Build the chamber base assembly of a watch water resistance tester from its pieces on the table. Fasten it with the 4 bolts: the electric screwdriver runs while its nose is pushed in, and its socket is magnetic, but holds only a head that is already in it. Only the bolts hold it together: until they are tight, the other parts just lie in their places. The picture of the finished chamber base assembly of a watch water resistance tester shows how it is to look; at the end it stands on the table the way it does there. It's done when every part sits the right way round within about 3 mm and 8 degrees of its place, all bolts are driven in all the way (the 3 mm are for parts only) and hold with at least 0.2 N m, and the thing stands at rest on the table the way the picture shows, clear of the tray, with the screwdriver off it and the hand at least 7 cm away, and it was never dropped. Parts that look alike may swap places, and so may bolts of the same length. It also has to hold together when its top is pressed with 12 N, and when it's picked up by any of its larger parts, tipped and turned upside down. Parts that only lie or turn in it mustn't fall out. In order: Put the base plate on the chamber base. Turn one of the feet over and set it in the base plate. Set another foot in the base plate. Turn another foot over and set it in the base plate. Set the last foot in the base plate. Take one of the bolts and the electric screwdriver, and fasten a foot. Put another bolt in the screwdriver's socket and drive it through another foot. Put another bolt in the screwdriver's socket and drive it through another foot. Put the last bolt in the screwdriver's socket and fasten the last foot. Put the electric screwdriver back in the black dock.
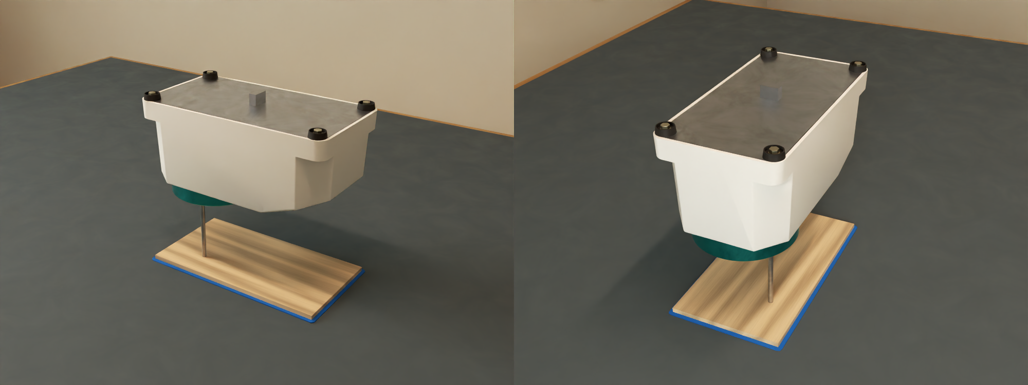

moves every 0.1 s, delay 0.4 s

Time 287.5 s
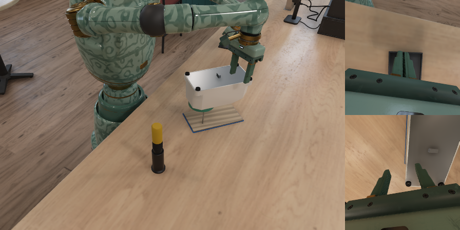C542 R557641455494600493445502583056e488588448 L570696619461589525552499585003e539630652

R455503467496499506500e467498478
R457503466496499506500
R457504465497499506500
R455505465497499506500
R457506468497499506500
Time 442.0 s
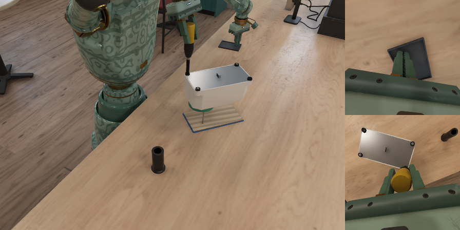C542 R518616471527593476432502427032e453564433 L592698616500600499418499443003e536620657

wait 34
L500501500
R500502500 L500494500
R500500500 L499485499
R499493500 L499475492498495501500
R499486500 L499468482495487503500
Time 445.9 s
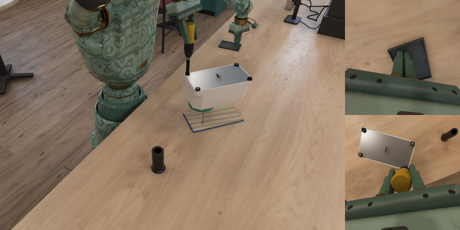C542 R518616471527593476432502427032e453564433 L592698616500600499418499443003e536620657

R500481501 L497469468491478507500
R501481503500500499500 L493474455489472510500
R507486507502500497500 L493479448488469512500
R513490511504500495500 L494482446488468514500
R520494516506500494500 L494484445489468516500
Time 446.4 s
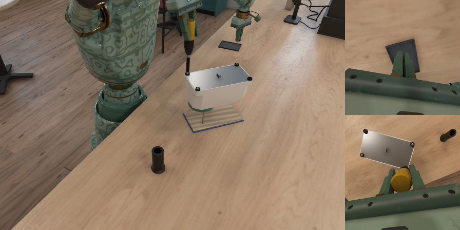C542 R518612471527593476432502427032e452562434 L592686611497600493427493432003e536617658

R526496520508500492500 L493486445490468517500
R528498522509500491500 L492487444491468519500
R528498523508500491500 L492486444491469521500
R528499523508500491500 L492484445492471522500
R529500523509499491500 L492482446493472524500
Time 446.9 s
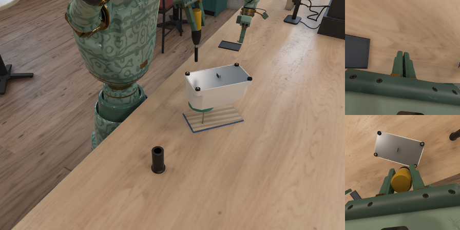C542 R525606477534592483432512428032e454561436 L588676582485593467481465408003e543623650

R530500522509499492500 L492480447494474525500
R530499522509500492500 L492479447495475525500
R531499522509500492500 L491479449496477525500
R529500521508499492500 L490478453496480524500
R527502518507499493500 L489477460497485520500
